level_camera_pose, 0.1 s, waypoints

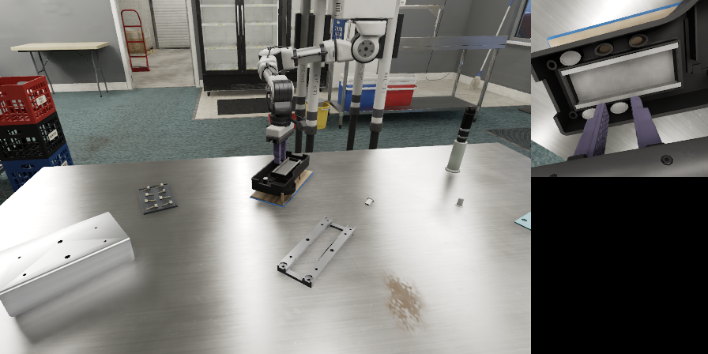R 46 451 977, 0 100 0, -48 0 -88, 28. Base. Camera 520, 0 47 88, 100 1 0
R512613494500600500452500412028 B500500500

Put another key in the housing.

R512607494499600500452500412028
